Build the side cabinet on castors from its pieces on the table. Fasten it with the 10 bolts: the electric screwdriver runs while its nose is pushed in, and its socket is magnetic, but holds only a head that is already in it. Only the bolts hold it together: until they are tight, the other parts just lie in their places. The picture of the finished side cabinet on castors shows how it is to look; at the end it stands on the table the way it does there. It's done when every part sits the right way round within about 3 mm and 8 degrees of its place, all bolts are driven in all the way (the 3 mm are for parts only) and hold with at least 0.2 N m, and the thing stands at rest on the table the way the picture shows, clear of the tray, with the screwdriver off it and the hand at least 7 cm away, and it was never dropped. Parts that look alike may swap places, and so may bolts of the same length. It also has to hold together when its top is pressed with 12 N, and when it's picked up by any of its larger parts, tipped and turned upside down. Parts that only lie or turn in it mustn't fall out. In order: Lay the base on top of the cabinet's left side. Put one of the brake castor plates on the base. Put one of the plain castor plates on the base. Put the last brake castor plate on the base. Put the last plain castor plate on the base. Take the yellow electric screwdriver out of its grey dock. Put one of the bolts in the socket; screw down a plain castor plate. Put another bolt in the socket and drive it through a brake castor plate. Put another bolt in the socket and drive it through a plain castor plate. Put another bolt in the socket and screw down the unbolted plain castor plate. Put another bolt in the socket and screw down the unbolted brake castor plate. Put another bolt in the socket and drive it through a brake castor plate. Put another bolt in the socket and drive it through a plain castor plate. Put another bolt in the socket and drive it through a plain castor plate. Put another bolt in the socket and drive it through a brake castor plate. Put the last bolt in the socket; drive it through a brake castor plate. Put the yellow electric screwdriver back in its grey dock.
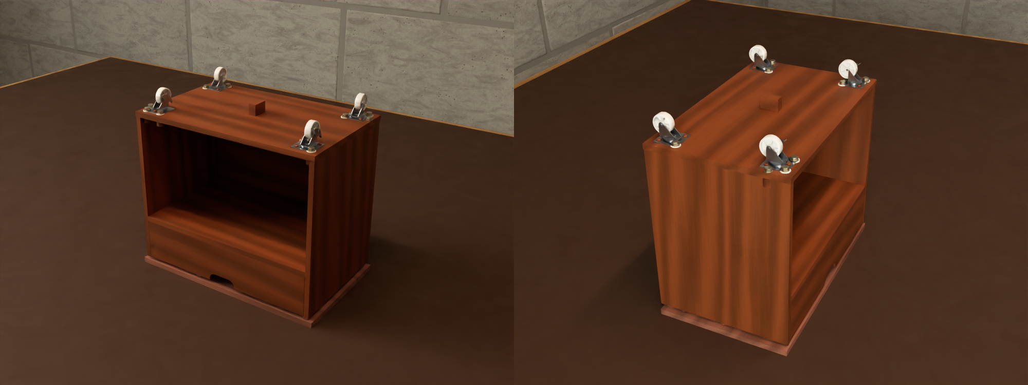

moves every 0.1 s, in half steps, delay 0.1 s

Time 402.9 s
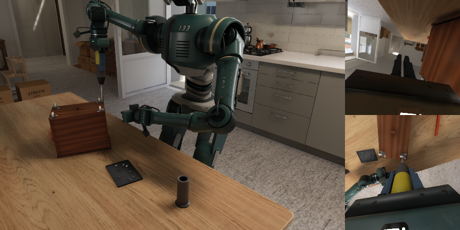C523 R423564521497600495442502582037e404505595 L446615524448526581416501446008e540589446

hold
hold
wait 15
R503498503
R503500503
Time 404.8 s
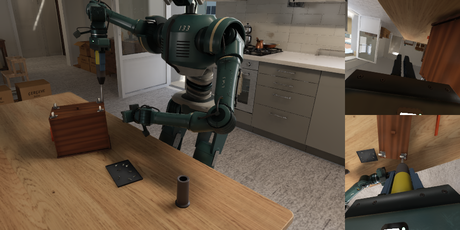C523 R423564521497600495442502582037e404505595 L446615524448526581416501446008e540589446

R504502501
R504502501
R504504501506500494500
R502504501
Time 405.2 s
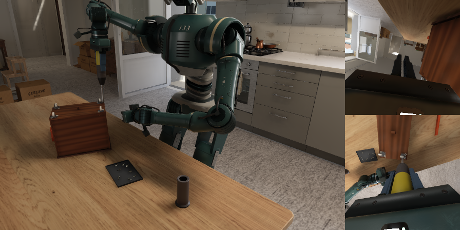C523 R423565521497600496442502582037e404505595 L446615525448526581416501446008e540589446

R500504500
R500506500
hold
R499504502
